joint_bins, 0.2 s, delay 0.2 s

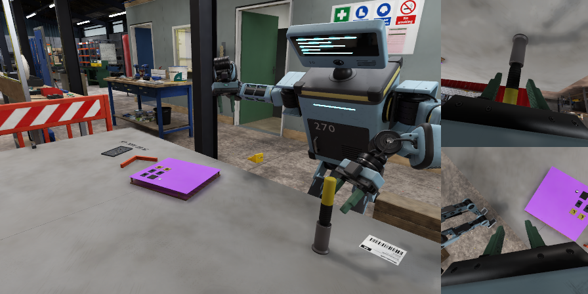R joints 91 85 -31 119 -67 96 -22, 398 -381 294, 19 33 -92, 87 -50 0, 44. L joints 110 59 -87 120 50 -55 50, 579 211 143, 65 -27 -71, 38 93 0, 52. Torso joints 366. Base. Camera 1255 447 523, -66 -67 -32, -71 70 0

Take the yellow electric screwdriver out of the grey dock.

131 127 129 127 129 131 129 102 135 122 118 120 127 134 131 104 125 128 128 128
